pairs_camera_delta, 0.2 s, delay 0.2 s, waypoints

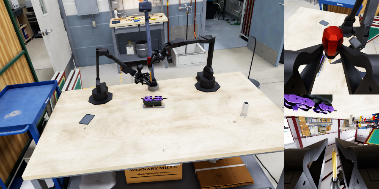R 63 -91 1757, 68 45 -57, 73 -41 55, 16. L 62 -241 1659, -75 63 21, -20 -51 83, 30. Camera 1003, -9 -85 -52

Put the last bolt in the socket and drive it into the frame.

R: position x=-24 y=+26 z=-31 rotation rx=+5.7 ry=+10.2 rz=+3.8 | L: position x=+0 y=-5 z=-14 rotation rx=-0.2 ry=-0.2 rz=-0.7 grip=-10
